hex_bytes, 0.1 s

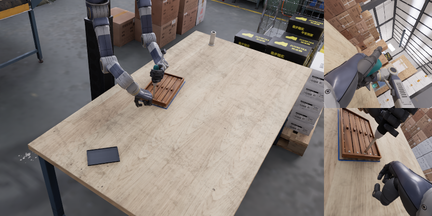R -28 1053 1329, 0 100 0, 88 0 47, 4, tips 18 33 106, 18 61 108, 6 44 75, -10 40 66, -21 39 60. L -12 891 1425, -75 -27 -61, -65 11 75, 0, tips 65 -96 78, 21 -37 81, 5 -29 69, -11 -27 64, -29 -45 74. Base. Camera 1115, 4 62 78, 100 -7 0

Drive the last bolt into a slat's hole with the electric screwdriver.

800800800800800800F548008008008008008008008008008008008008008008007F37FF7FC800800800FFF800800800800800800800800800800800800800800800800800800
